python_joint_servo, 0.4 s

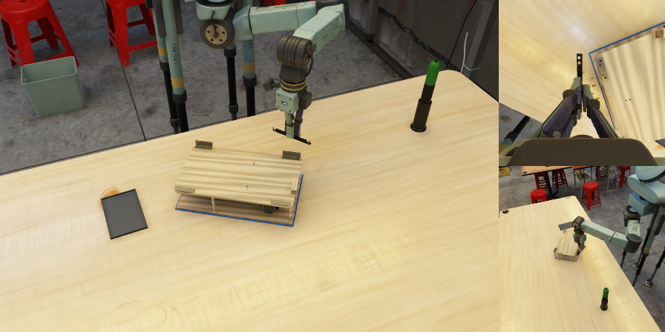R joints -63 101 77 108 75 99 96, 682 57 881, 0 0 -100, 60 -80 0, 0. Torso joints 569. Base. Camera 1618 -373 1713, -70 23 -68, 34 94 -3
arm.servo_j([-1.091, 1.763, 1.345, 1.884, 1.316, 1.722, 1.670])
arm.gripper.move(0.000)
torso.move(0.569)
base.move(0.000, 0.000, 0.000)

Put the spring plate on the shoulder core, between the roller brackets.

arm.servo_j([-0.830, 1.803, 1.382, 1.720, 1.305, 1.717, 2.282])
torso.move(0.565)
